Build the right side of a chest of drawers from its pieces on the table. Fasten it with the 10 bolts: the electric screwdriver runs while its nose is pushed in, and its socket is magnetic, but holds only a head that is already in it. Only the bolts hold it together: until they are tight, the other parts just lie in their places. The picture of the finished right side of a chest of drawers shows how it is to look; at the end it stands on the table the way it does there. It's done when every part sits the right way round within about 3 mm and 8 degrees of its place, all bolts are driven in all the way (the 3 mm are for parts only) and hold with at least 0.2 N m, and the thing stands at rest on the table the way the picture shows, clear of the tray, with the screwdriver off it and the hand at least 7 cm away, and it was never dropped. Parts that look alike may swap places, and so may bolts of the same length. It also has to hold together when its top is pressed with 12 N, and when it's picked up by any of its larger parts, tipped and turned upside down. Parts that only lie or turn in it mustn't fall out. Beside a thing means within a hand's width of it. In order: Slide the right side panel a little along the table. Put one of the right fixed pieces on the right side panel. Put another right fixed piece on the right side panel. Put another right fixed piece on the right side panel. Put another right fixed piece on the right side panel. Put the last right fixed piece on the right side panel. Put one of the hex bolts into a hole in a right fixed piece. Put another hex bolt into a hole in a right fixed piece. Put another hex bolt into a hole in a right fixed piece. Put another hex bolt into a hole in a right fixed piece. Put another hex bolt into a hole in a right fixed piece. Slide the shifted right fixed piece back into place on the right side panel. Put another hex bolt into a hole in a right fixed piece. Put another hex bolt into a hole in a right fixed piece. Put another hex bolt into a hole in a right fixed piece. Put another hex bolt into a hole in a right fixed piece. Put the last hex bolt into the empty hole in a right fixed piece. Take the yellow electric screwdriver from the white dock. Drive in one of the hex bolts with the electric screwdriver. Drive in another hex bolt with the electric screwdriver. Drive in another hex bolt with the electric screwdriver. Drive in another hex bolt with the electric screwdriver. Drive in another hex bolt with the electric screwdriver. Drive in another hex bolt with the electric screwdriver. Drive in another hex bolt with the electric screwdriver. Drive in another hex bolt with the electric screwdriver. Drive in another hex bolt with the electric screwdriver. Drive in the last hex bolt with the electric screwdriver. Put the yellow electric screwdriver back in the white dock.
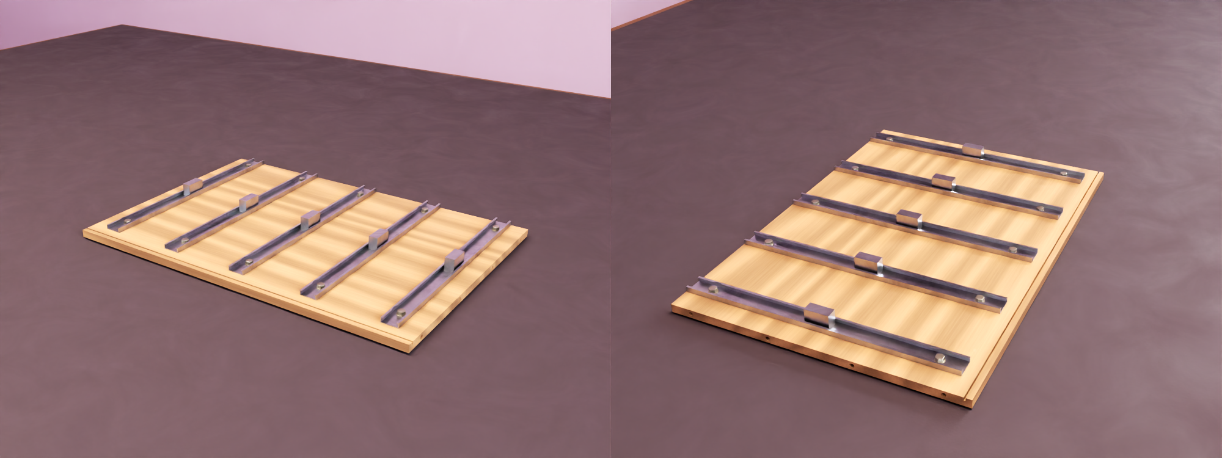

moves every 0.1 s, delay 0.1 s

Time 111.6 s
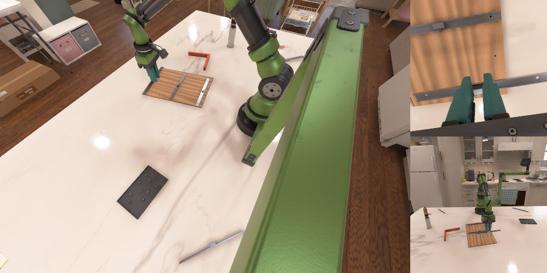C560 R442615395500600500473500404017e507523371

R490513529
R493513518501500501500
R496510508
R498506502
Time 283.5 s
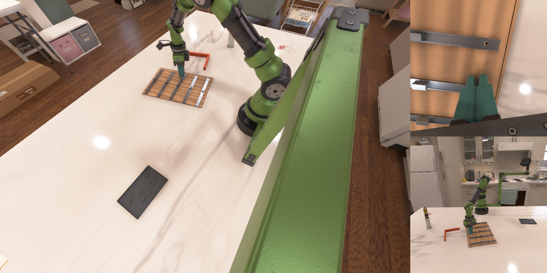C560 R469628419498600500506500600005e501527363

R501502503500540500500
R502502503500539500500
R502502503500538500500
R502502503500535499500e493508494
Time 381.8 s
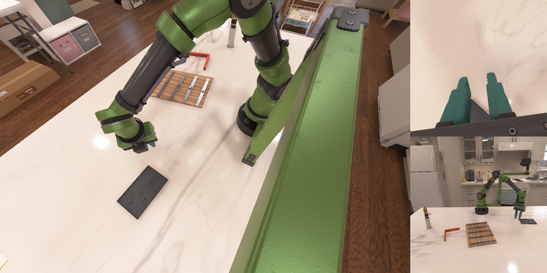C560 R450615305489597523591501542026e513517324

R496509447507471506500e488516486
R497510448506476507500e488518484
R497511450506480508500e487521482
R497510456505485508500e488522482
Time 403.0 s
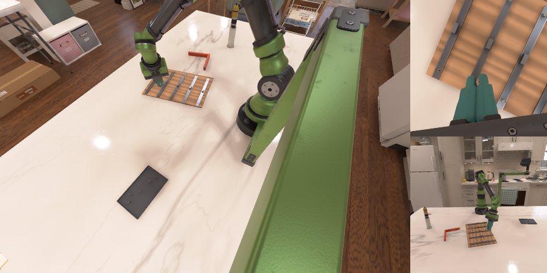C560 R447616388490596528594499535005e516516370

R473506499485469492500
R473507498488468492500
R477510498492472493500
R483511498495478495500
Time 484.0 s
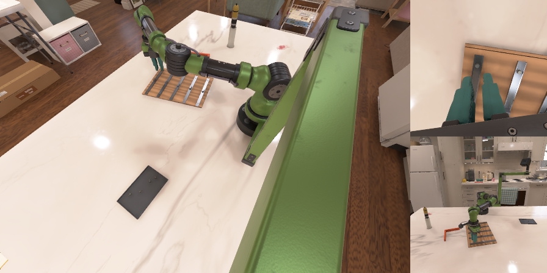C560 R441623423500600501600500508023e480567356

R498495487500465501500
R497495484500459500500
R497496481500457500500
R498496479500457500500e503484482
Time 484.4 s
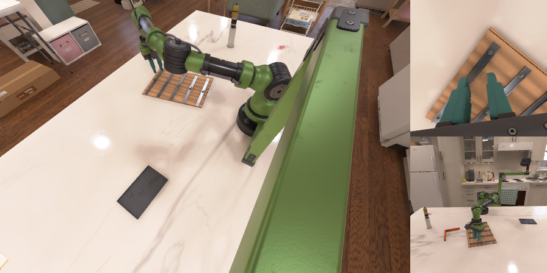C560 R439620416499600501577500564026e481560349

R499496479500456500500
R500496479500456500500
R501496479500456500500
R501497479500456500500
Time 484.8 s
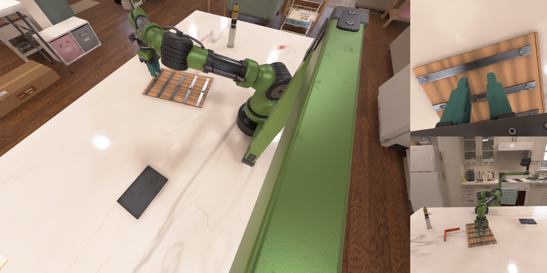C560 R439619408498600500531500595026e482554344

R501497478500456500500e507483487
R501496477500456500500
R502496477500456500500
R504496477500457500500
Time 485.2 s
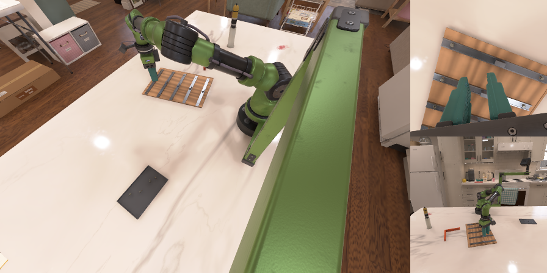C560 R440617398498600499460500591026e487544337

R504497477500457500500
R504497477499456500500
R504497477499456500500
R505497477499456500500e513483494
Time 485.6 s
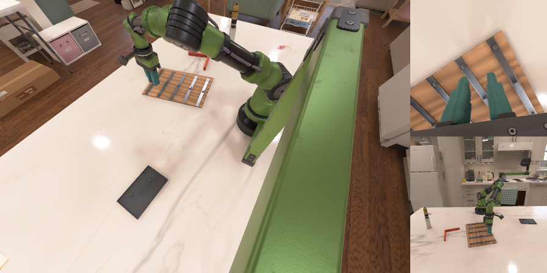C560 R441616389498600498417500556026e491536335

R506498477499457500500
R507499477499457500500
R506498476499456500500
R506497476499456500500
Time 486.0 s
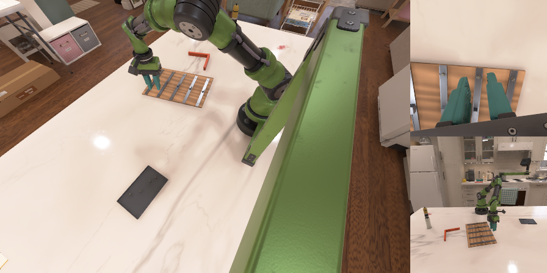C560 R444615378500600497401500486026e498527333

R506497478499457500500
R506497479499457499500
R506498478499456499500
R505498477499456499500e509492498
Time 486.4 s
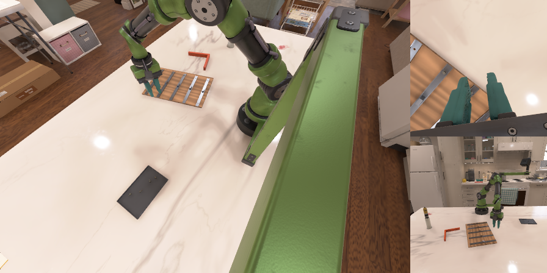C560 R447614369503600496424500435026e503522334

R504498477499457499500
R504499477499457498500
R503498478500457498500
R503498477500456498500
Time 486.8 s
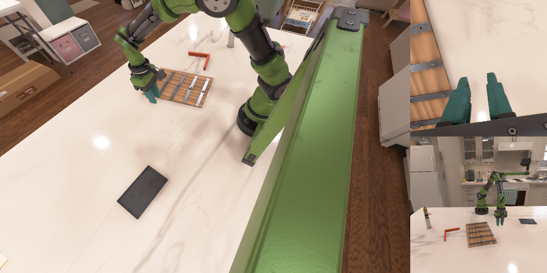C560 R449614358507600499486500401026e507518334

R502498475500456497500
R502499474501457497500
R501500472501457497500
R501501471501457497500e504499490
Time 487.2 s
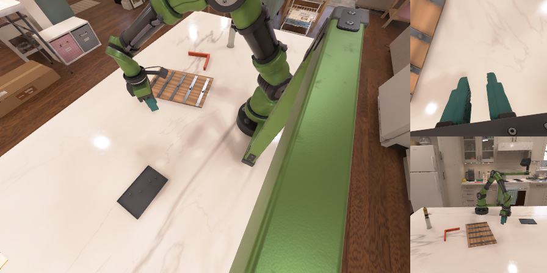C560 R449613349509599505541501409026e509517333

R500501470502457497500
R500502467504457497500
R500503463505458498500
R501504459505458498500e503500491
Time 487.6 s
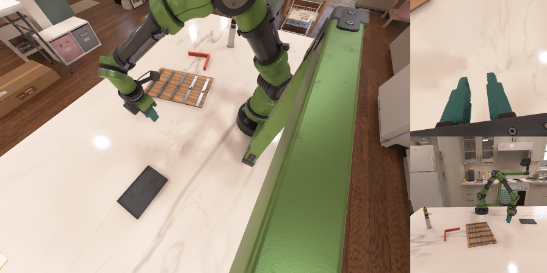C560 R449614335507599515588501452026e511517329

R501505457506459498500e501501494
R499505455507461499500e498503494
R500505452508464501500e497505492
R501505450509467502500e495507491
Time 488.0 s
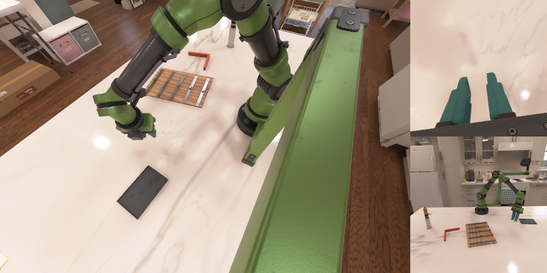C560 R449616316497596526600500510026e512517325

R501506449509471503500e493510487
R501509449509475504500e491514484
R502511451509480505500e489518481
R502512456508485505500e488521481
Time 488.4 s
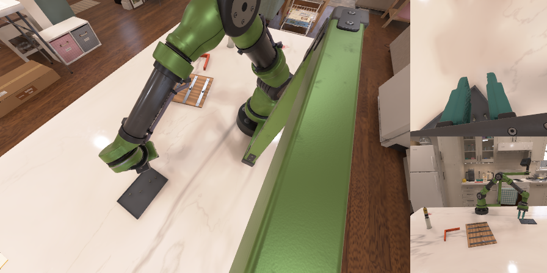C560 R450619295480592535587500549026e509522320

R501511466506490505500e490519483
R500510478504494504500e492515488
R500508489502497502500
R500506496e495506499
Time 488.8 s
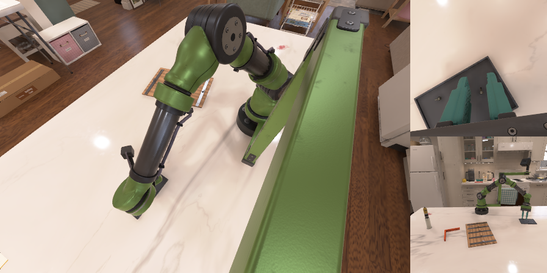C560 R451623282470587539580501560026e504529313

hold
R500501500500500500500
hold
hold
hold
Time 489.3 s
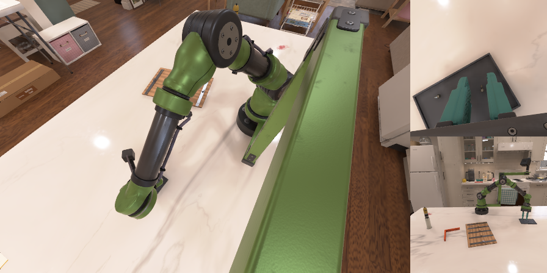C560 R451624281469587539580501560026e503531312

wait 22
R500500500500500500495
R501501500
R501502501e496502504
R501503501
R500503500500499500495e495504504
R500504500
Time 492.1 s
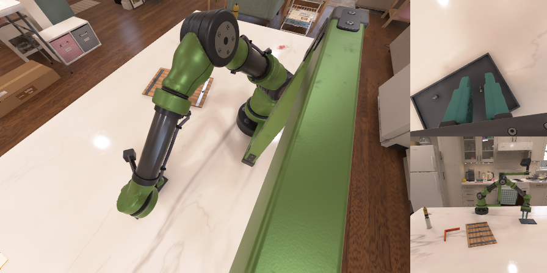C560 R451625282469587539580501561017e502532313

R501504500500500500495e494504504
R501505500
R500505500
R500505501e496504502
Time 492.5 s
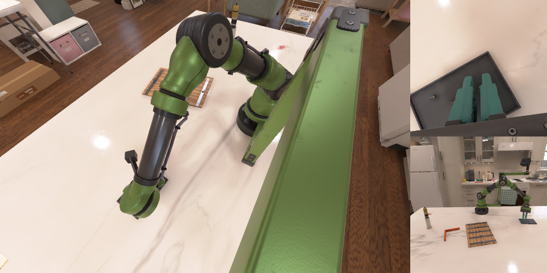C560 R451627282469587539579501561012e500533315

R500505501
R501505501
R500503500500499500503
hold
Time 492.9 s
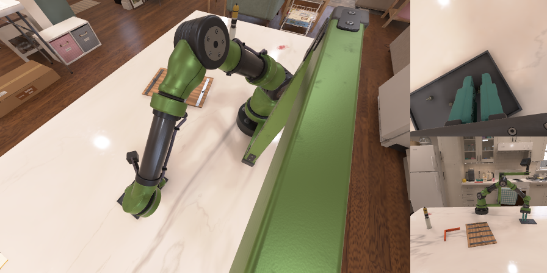C560 R451629282469587539579501561012e499534315

hold
R500501500500500500496
hold
R500502501500500500495
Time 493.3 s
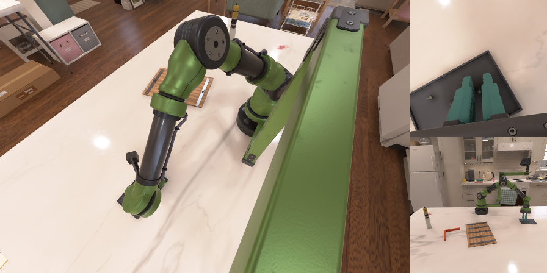C560 R451629282469586539579501561015e499534315

hold
R499501500500500500497
hold
R500501500500500500497
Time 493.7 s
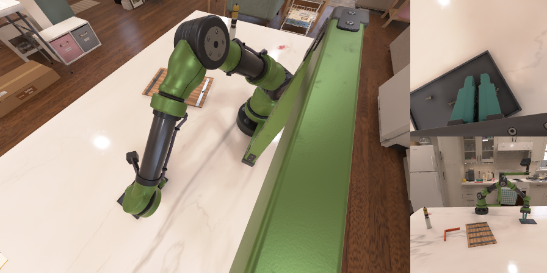C560 R451629282469586540579500561010e499534315

R500501500500500500497
hold
R499501500499500500497
hold
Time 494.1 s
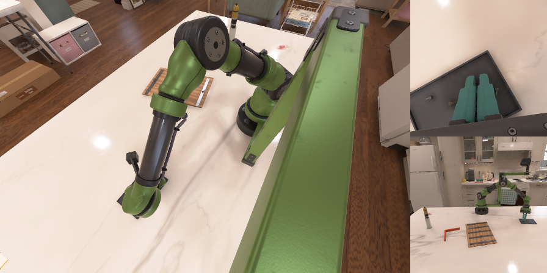C560 R451629282469586540579500561006e499535315

hold
R500501500500500501505
hold
R500501500500500500500
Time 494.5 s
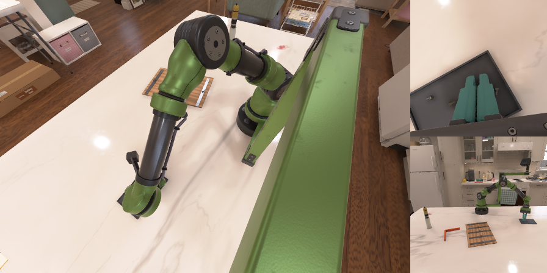C560 R451629282469586539579501561006e499534315

hold
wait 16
R500499500
R500495500
R501488504500501500500
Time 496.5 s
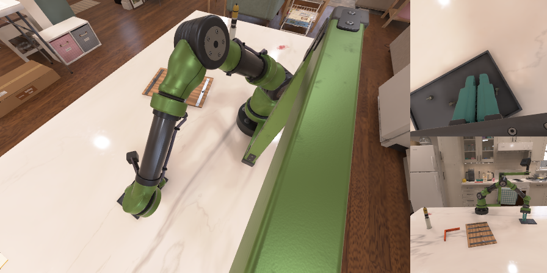C560 R451629282469587539579501561006e499534315

R502483510500503500500
R504481520499506499500
R506482530498508499500
R508485540498511499500
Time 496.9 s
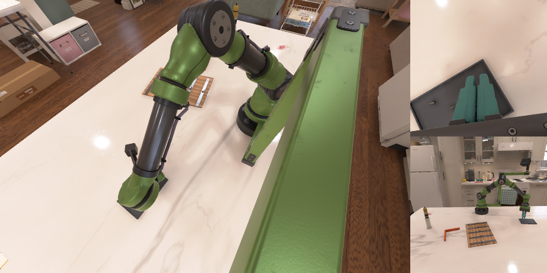C560 R452622288472587540582501557006e502527322

R510489547498514499500
R511491551497515500500
R511491552498515501500
R511492552498515501500
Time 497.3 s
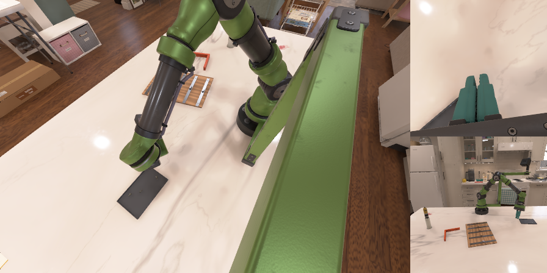C560 R456617305479589541591503542006e506520331

R510494552498515502500
R510497553499515503500
R509500554500515503500
R510502554500515504500e514491520
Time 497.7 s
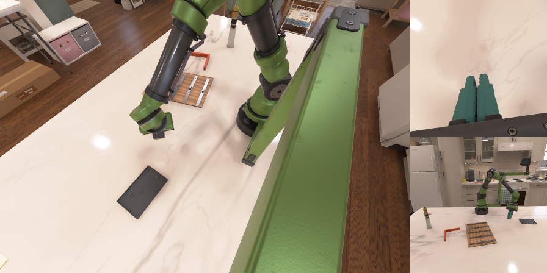C560 R461615330486589543598507518006e515512343

R512502553500515504500
R511503552500514505500
R509504552501514505500
R509506553502515506500
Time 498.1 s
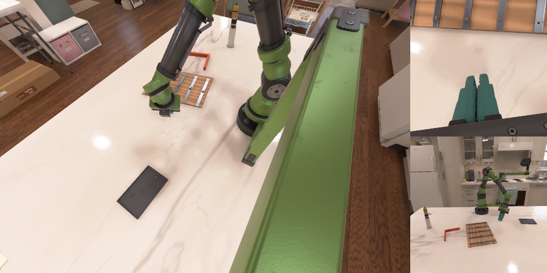C560 R465616350489589545599513499006e520509348

R509508553503515506500
R510510552504515506500
R510511550504514506500
R509512541504512505500
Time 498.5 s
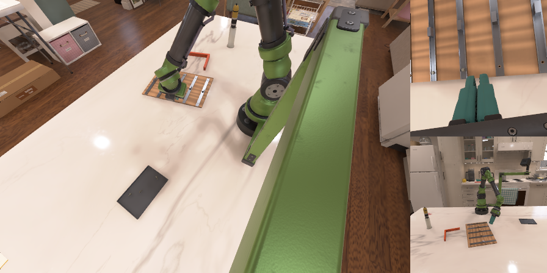C560 R469619373492586550595522478006e521509353

R507513531503509504500
R504512519502506502500
R502510509501503501500
R501507502501501501500
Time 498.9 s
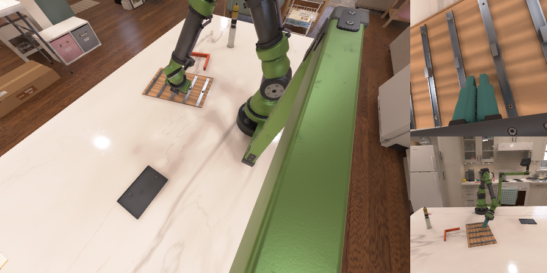C560 R472625387494584554590528466006e517512357

R500504500
hold
hold
hold
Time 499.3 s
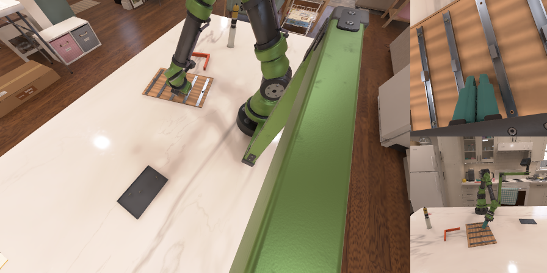C560 R472627387494583555589529465006e516513357

hold
hold
R500500500500500500515
R500500500500500500505
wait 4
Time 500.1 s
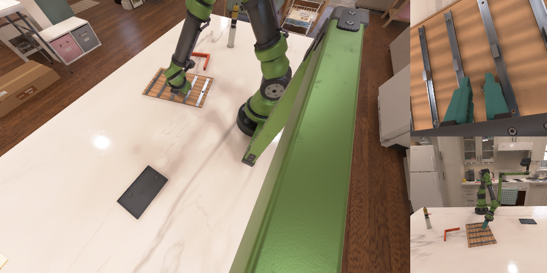C560 R472627387494583555589530465014e516513357

hold
R501500500501500498500
R501500499501500496500
R500499498502499492500
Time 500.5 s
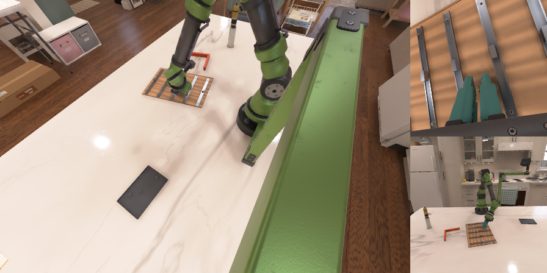C560 R472627387496583556590528466011e515513357

R498498498504499488500
R498498498507499484500
R498498498509498482511
R498498497512498483500
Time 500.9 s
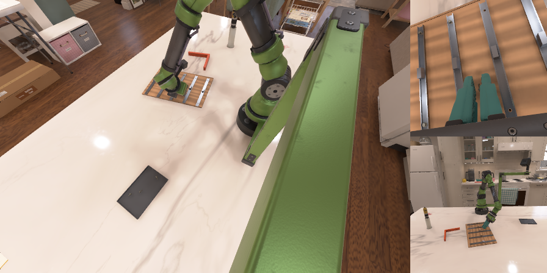C560 R472626386510578562594513468011e510516356

R498497497515498485500
R498498497519499488500
R498499497521500491500
R498499497520500494500
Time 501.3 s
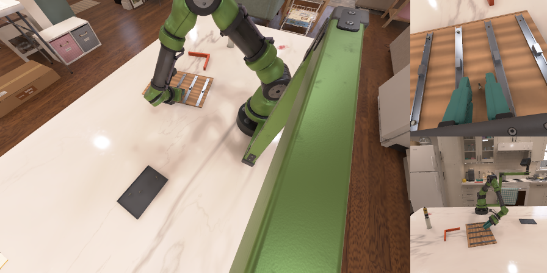C560 R471625385523558578596500472022e500525348

R499499497519500495500
R500500497516500495500
R501500497513500496500
R500500499509499498500
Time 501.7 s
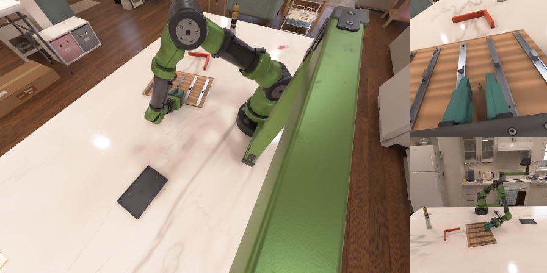C560 R470625384527532591596500471022e490538336

R500501500505500499500
R500501500502500499500
hold
hold
